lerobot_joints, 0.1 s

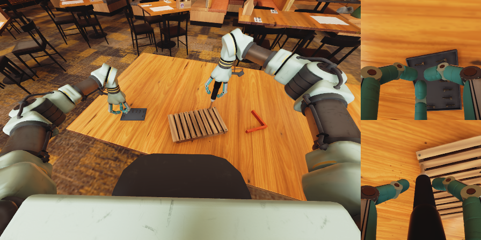R joints 88 27 -86 71 -126 110 38, 602 -172 166, 1 5 -100, -87 50 2, 42, tips 0 -29 146, 27 13 146, -24 17 146. L joints 70 42 -75 71 -145 116 6, 550 364 45, -11 9 -99, 95 30 -7, 12, tips 0 14 132, 12 -7 133, -12 -7 132. Torso joints 334. Base. Camera 94 4 599, 59 1 -81, 2 -100 0
{"right_j1.pos": 88.2, "right_j2.pos": 27.2, "right_j3.pos": -85.7, "right_j4.pos": 71.1, "right_j5.pos": -126.3, "right_j6.pos": 109.9, "right_j7.pos": 38.3, "right_grip.pos": 30, "right_thumb_x.pos": 0.0, "right_thumb_y.pos": -28.8, "right_thumb_z.pos": 146.3, "right_index_x.pos": 26.5, "right_index_y.pos": 12.8, "right_index_z.pos": 146.2, "right_middle_x.pos": -24.0, "right_middle_y.pos": 16.6, "right_middle_z.pos": 146.0, "left_j1.pos": 69.8, "left_j2.pos": 42.2, "left_j3.pos": -74.9, "left_j4.pos": 70.9, "left_j5.pos": -144.9, "left_j6.pos": 115.6, "left_j7.pos": 6.1, "left_grip.pos": 8, "left_thumb_x.pos": 0.0, "left_thumb_y.pos": 13.9, "left_thumb_z.pos": 132.5, "left_index_x.pos": 12.1, "left_index_y.pos": -7.0, "left_index_z.pos": 132.7, "left_middle_x.pos": -11.7, "left_middle_y.pos": -6.9, "left_middle_z.pos": 132.3, "t1.pos": 334.0, "forward.pos": 0.0, "left.pos": 0.0, "turn_left.pos": 0.0}

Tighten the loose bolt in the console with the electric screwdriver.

{"right_j1.pos": 86.4, "right_j2.pos": 26.6, "right_j3.pos": -86.8, "right_j4.pos": 69.8, "right_j5.pos": -126.6, "right_j6.pos": 109.2, "right_j7.pos": 38.0, "right_grip.pos": 30, "right_thumb_x.pos": 0.0, "right_thumb_y.pos": -29.8, "right_thumb_z.pos": 146.3, "right_index_x.pos": 26.2, "right_index_y.pos": 13.8, "right_index_z.pos": 146.7, "right_middle_x.pos": -24.9, "right_middle_y.pos": 16.3, "right_middle_z.pos": 146.1, "left_j1.pos": 69.9, "left_j2.pos": 41.9, "left_j3.pos": -75.1, "left_j4.pos": 70.3, "left_j5.pos": -144.9, "left_j6.pos": 115.6, "left_j7.pos": 5.9, "left_grip.pos": 8, "left_thumb_x.pos": 0.0, "left_thumb_y.pos": 14.0, "left_thumb_z.pos": 132.5, "left_index_x.pos": 12.1, "left_index_y.pos": -7.1, "left_index_z.pos": 132.7, "left_middle_x.pos": -11.7, "left_middle_y.pos": -7.0, "left_middle_z.pos": 132.3, "t1.pos": 333.2, "forward.pos": 0.0, "left.pos": 0.2, "turn_left.pos": 0.0}
